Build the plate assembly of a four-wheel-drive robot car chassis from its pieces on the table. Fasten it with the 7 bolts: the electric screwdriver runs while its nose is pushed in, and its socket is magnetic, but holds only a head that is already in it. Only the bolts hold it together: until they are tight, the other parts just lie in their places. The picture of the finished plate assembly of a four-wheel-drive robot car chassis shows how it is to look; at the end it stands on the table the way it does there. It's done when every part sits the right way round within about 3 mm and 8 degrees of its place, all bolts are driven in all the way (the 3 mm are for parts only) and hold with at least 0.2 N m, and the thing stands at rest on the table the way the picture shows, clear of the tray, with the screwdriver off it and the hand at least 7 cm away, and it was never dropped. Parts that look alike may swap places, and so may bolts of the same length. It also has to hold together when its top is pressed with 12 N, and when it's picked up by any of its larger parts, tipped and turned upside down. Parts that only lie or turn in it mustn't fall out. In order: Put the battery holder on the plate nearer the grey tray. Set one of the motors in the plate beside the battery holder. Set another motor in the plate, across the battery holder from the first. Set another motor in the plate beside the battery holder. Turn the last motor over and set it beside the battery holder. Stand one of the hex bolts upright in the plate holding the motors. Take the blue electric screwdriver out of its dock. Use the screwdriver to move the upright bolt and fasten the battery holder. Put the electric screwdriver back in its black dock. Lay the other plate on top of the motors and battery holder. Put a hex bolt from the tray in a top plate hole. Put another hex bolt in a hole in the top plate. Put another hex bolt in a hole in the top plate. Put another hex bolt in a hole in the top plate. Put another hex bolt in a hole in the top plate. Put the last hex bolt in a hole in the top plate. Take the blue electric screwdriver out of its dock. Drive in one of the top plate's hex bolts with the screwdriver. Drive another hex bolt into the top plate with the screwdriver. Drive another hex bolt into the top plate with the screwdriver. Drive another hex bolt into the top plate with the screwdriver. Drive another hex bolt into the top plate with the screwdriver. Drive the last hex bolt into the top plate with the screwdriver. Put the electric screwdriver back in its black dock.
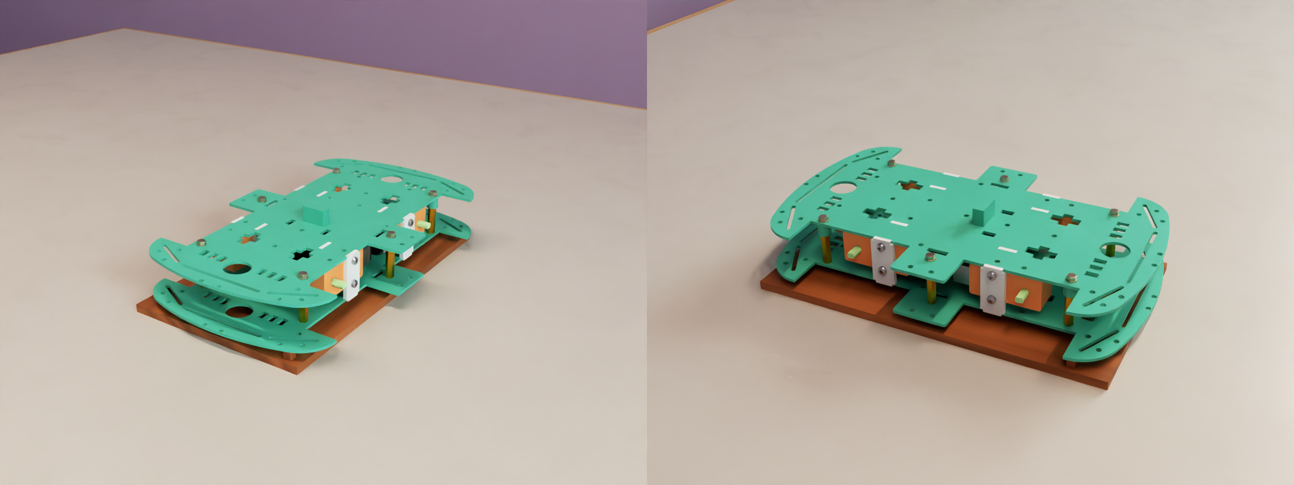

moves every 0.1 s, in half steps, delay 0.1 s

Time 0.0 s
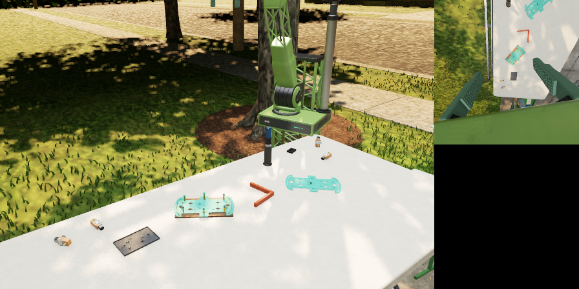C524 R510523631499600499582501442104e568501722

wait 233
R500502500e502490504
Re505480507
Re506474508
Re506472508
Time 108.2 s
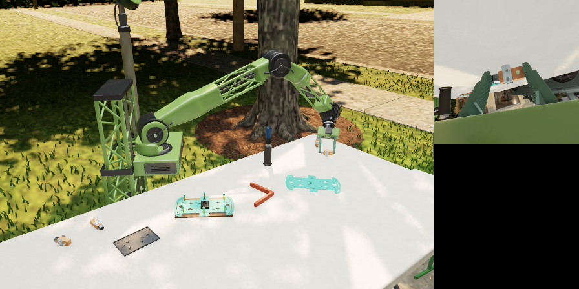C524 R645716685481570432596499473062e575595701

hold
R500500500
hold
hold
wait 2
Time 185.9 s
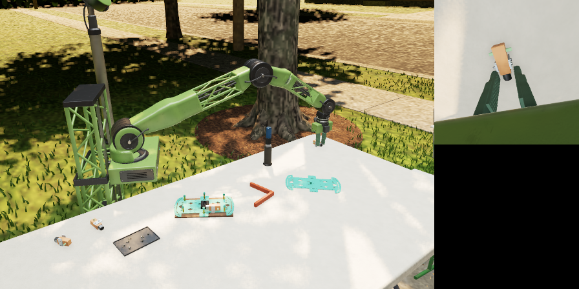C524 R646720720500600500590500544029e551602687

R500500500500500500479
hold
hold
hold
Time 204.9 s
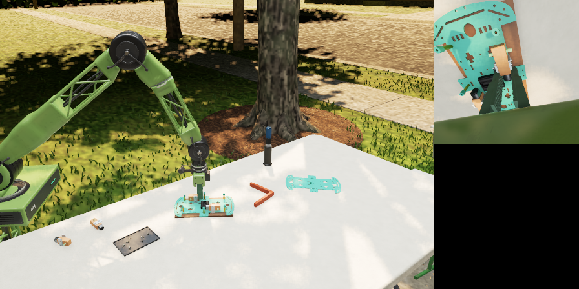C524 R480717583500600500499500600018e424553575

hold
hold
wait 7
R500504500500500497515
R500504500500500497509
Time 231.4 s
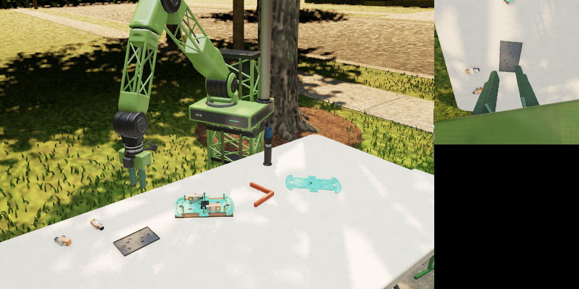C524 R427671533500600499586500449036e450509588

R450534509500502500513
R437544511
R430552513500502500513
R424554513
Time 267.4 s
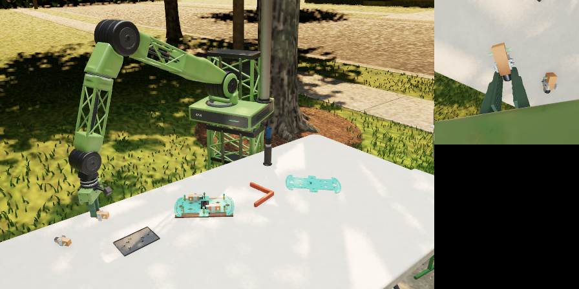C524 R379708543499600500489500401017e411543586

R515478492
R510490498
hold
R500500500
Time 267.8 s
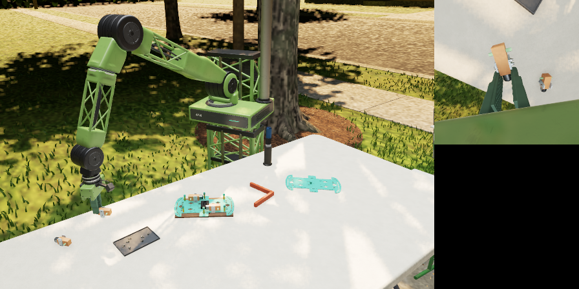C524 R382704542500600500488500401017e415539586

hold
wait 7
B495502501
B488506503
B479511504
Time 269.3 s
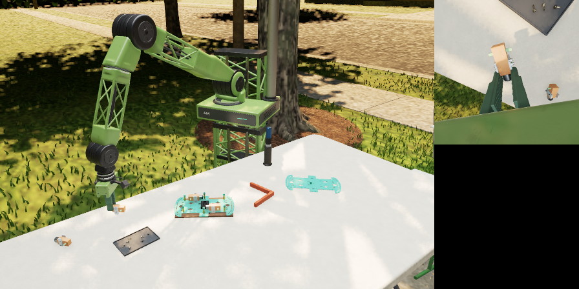C524 R400704549500600500490500401017e435539595

B447528511
B444530511
B442531512
B441532512
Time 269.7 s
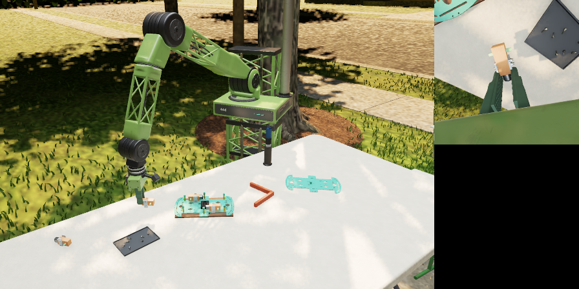C524 R429704560500600500493500400017e463539608

B442532512
B445532512
B448531511
B452528510
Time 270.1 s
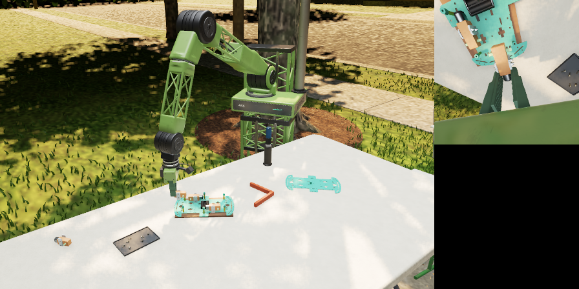C524 R460704572500600500497500400017e492539621

B458525509
B465522508
B472518506
B479514504
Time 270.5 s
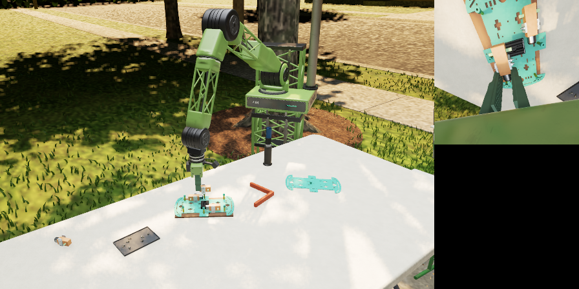C524 R480704580500600500499500400017e507539628

B487509503
hold
hold
hold
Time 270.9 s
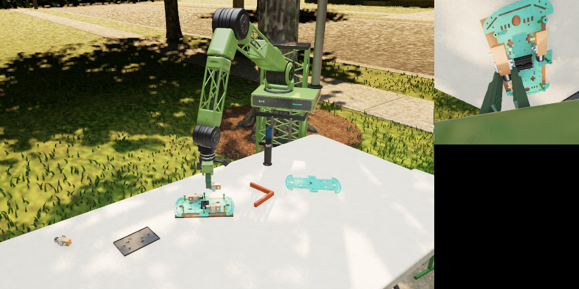C524 R488704584500600500500500400017e515539631

hold
hold
hold
hold
hold
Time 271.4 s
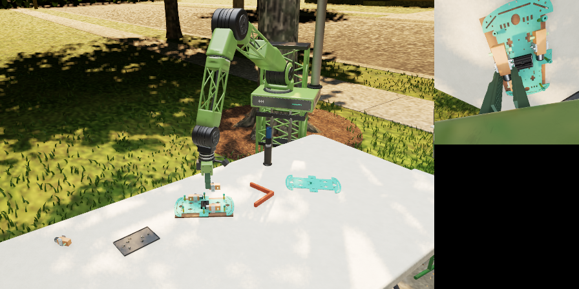C524 R488704583500600500500500400017e515539631

hold
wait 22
R500504500500500497500
R500510500500500494500
R498522499499500492500
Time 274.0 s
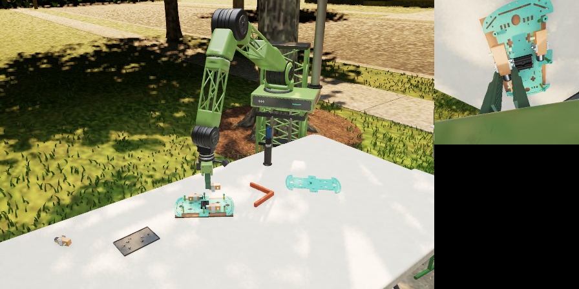C524 R488705584502600500500500400017e514540631

R498534499499500489500
R498542499501500490500
R500540500500500494500
R500532500
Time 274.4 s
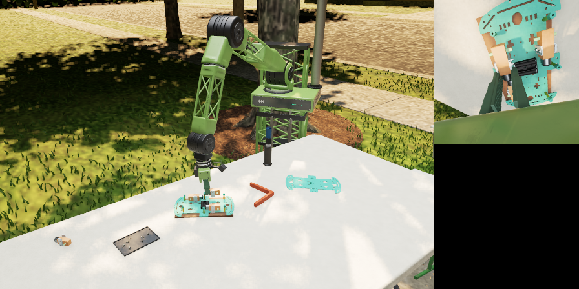C524 R488714583508600500500500400017e510548629

R500518500
R500510500
R500506500
R500504500
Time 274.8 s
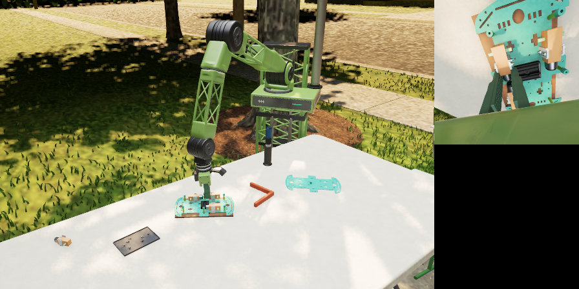C524 R488717583508600500500500400017e509550628

R500504500
hold
hold
R500502497
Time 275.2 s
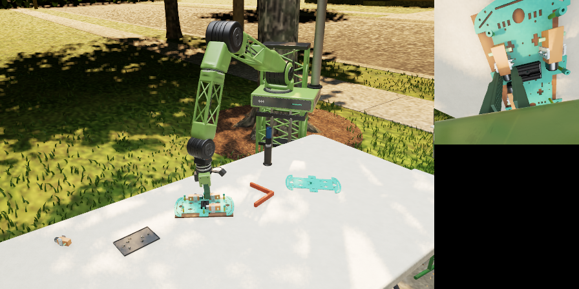C524 R488717583508600500500500400017e509551628

hold
hold
R501500498
hold
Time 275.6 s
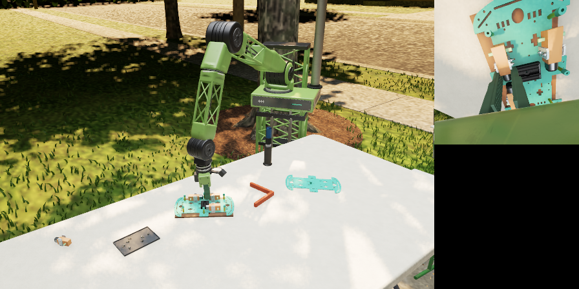C524 R488717583508600500500500400018e509551628

hold
R498500499
R497500500
R497500500500500503500
R499500502499500504500
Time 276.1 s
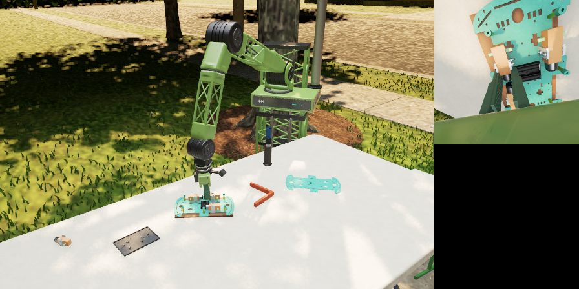C524 R488717583508600500500500400017e509551628

R499500502500500506500
R498500499500500506500
R498500499499500507500
R500500500501500508500
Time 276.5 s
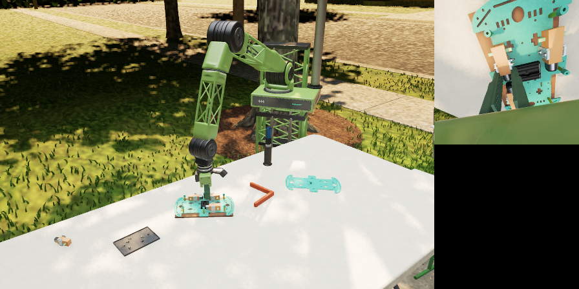C524 R488717583503600500501500400018e511550628

R502500501500500506500
R502500501500500506500
hold
hold
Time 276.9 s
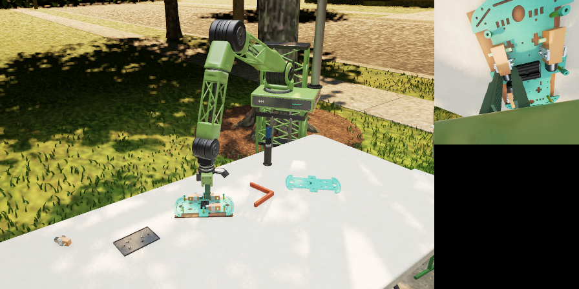C524 R488717583499600500501500400018e512550627

hold
hold
hold
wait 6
R500502500500500500514
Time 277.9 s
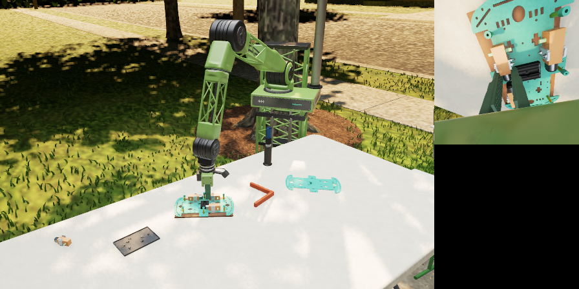C524 R488717583499600500501500400018e512550627

R500502500500500500509
hold
hold
hold
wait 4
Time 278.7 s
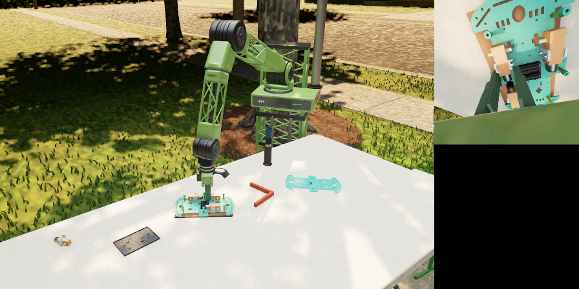C524 R488718583499600500501500400027e512550627

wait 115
R500498500
R500494500
R500488500500500500505
R498478496
R495468493500502500504
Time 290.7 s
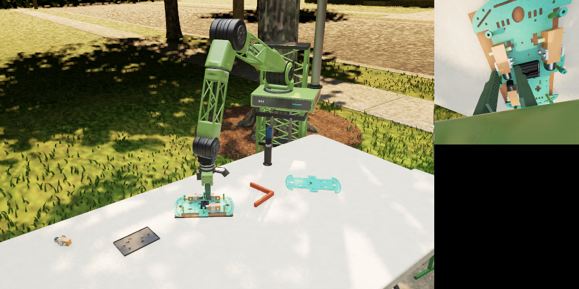C524 R488715583499600500501500400032e513548628

R486466485
R476470473501504498507
R462482456501506498500
R450490442500506500503
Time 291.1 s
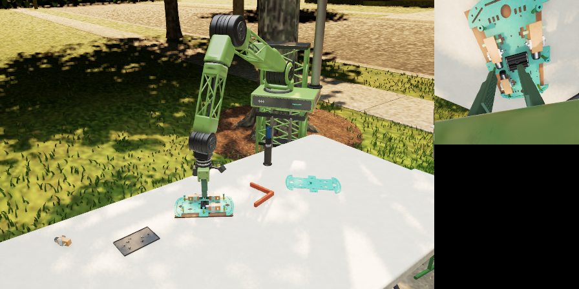C524 R482708577500600500497500400040e512546629

R441492434500508500500
R436492430497510500500
R439496436497508500500
R448496447500508500500
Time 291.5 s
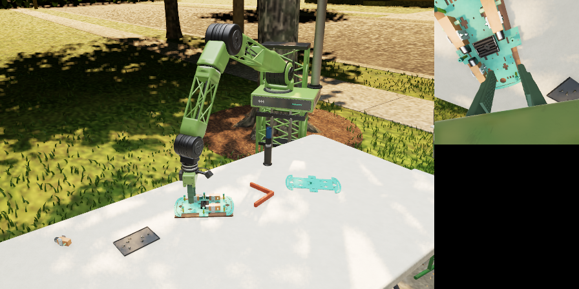C524 R469707562500600500491500400044e507556627

R465498461
R479498476499502502500
R489498488
hold
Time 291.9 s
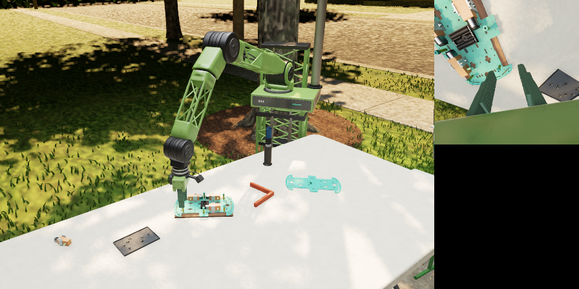C524 R463706557500600500488500401044e505561626

hold
hold
hold
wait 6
B504497499
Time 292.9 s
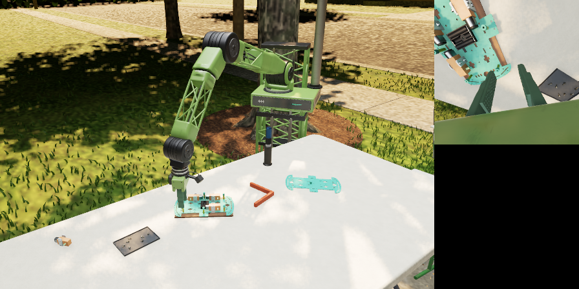C524 R463706556499600500488500401044e505561626

B511492497
B520487495
B528482493
R500502500 B535477492
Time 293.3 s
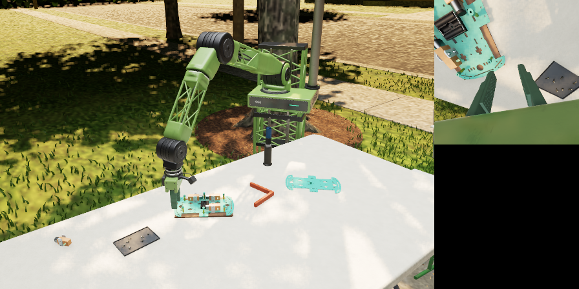C524 R454706554499600500487500401044e499561624

B542474490
B547471489
B551469488
B555468487
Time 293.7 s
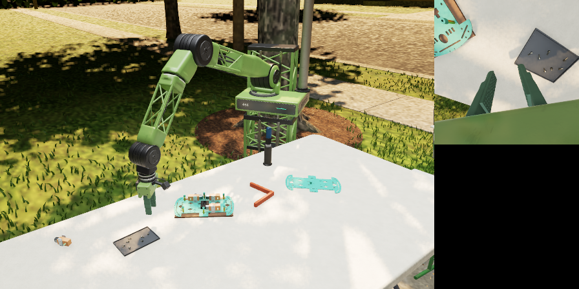C524 R425706544499600500484500401044e470561611

B557466486
B558466486
B558468486
B556470487
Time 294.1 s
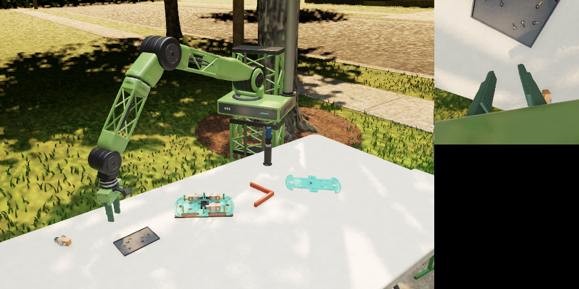C524 R391706533499600500479500402044e439561599

B553472488
B549475488
B544478489
B537481491
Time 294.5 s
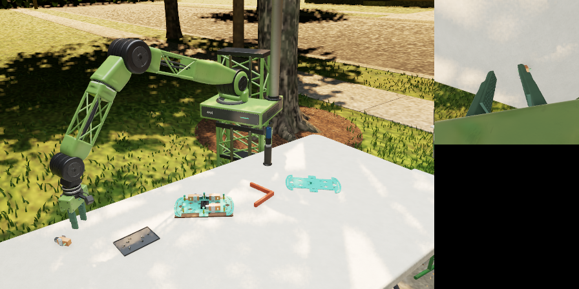C524 R363706525500600500476500403044e414561589

B530485493
B523490495
B514494497
B505497499
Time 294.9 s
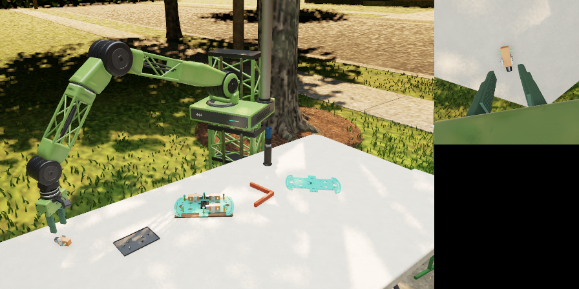C524 R350706521500600500474500403044e402561584

hold
hold
hold
hold
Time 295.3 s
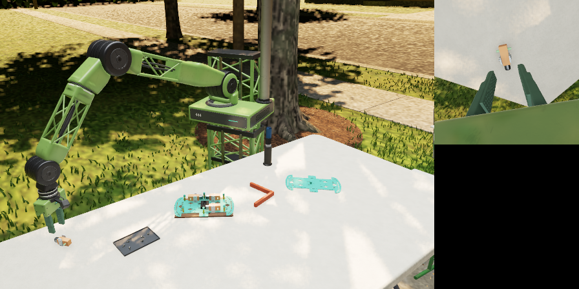C524 R350706521499600500474500403044e402561584

hold
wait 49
R500500500500500500503
R500500500500500503503
R503502500502500507492
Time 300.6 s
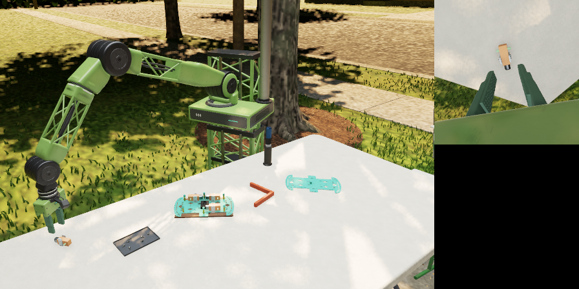C524 R350706521499600500474500403047e402560584

R507504498504500511500
R507506498505502518496
R508508499509502524500
R513508498509502526496
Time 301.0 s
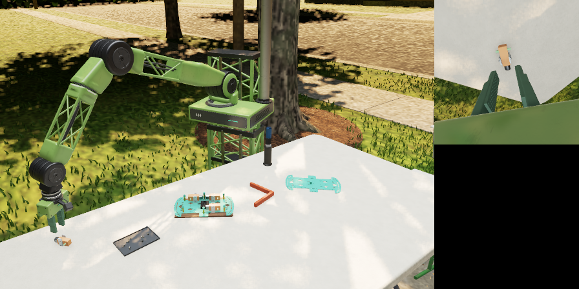C524 R351707521491600502474500404033e405559581

R514508496509502529500
R513506498509502532500
R514506496509502532500
R512506495509502532500
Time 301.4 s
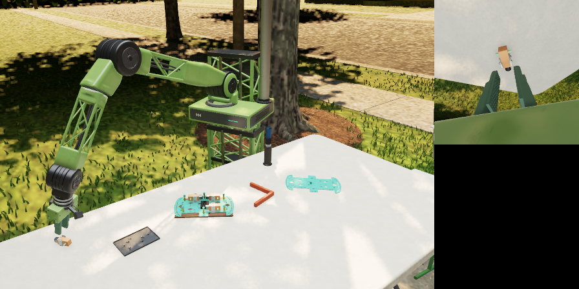C524 R354708520470595509472500404029e414559575

R514508496511502533500
R518510495511502536503
R518510495511502536500
R515512495511500533495
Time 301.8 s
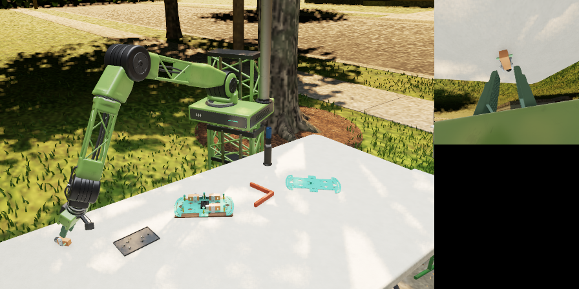C524 R358710519445582517470500404031e426565565

R511512496507500525500
R507510498505502518500
R503504500504500511500
hold
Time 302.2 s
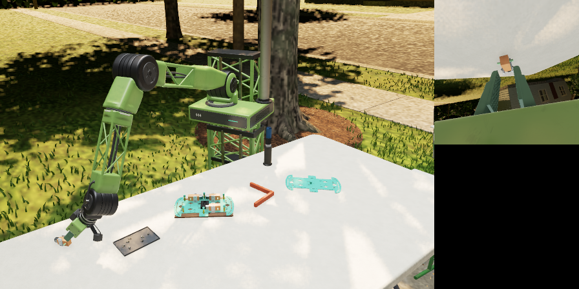C524 R360713518433571521470500405027e431571561

hold
hold
hold
hold
hold
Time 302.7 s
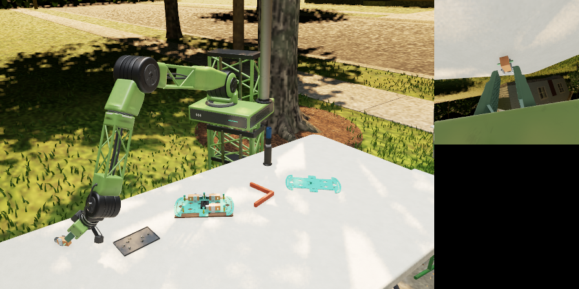C524 R360713518432570521470500405027e431571561

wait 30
R499504502
R495508503
R488514505
R481518507
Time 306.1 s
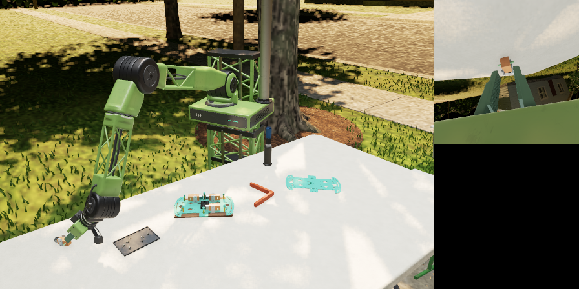C524 R359714518432570521470500405027e430572561

R481520507498502499500
R485518505
R489514504500500500500
R493508502
